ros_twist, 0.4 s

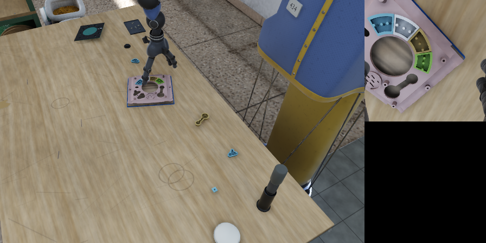R 481 -436 838, 0 0 -100, -94 -35 0, 152, tips 0 -92 177, 15 90 179, -15 90 178. Base. Camera 876 565 1696, -31 -59 -75, -89 45 1

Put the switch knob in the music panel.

twist: {linear: {x: 0.010, y: 0.080, z: 0.002}, angular: {x: 0.00, y: 0.00, z: -0.09}}
gripper: {position: 0.131}
thumb: {thumb_x: 0.000, thumb_y: 0.052, thumb_z: 0.014}
index: {index_x: 0.000, index_y: -0.040, index_z: 0.012}
middle: {middle_x: 0.000, middle_y: -0.039, middle_z: 0.012}
cmd_vel: {linear: {x: 0.000, y: 0.000}, angular: {z: 0.000}}
